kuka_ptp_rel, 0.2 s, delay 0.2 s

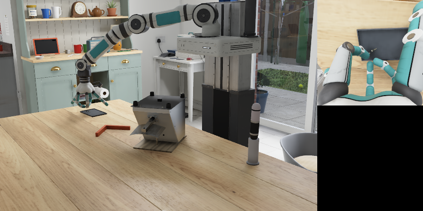R joints 50 90 39 0 51 -89, 507 -532 30, 0 0 -100, 78 63 0, 16, tips 0 -16 133, 112 -37 130, 9 13 132, -9 13 133, -113 -37 129. Torso joints 835. Base. Camera 1339 1481 571, -54 -81 -24, -83 56 -2

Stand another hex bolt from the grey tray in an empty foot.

PTP_REL {A1 0.00, A2 0.53, A3 0.53, A4 -0.22, A5 -1.18, A6 -0.85}
GRIP(15.9)
